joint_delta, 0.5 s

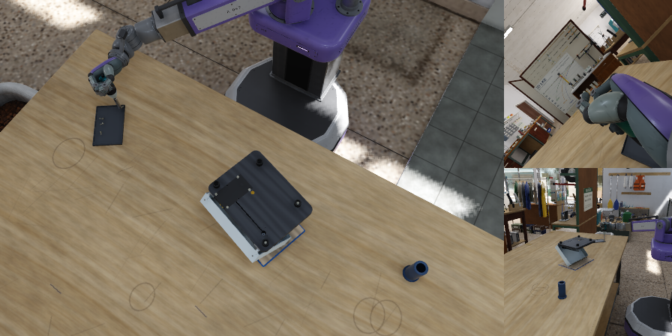R joints 43 77 67 101 -59 -21, 650 -280 182, 63 77 -1, 77 -63 8, 0, tips 35 65 102, 18 32 74, 6 29 74, -8 26 68, -19 27 69. Torso joints 545. Base. Camera 1023 477 1300, -33 -22 -92, -53 85 -2

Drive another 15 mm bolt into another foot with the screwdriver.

R478526500421574564500t499501499i500499499m500500500r499500496l501499483 B500500500
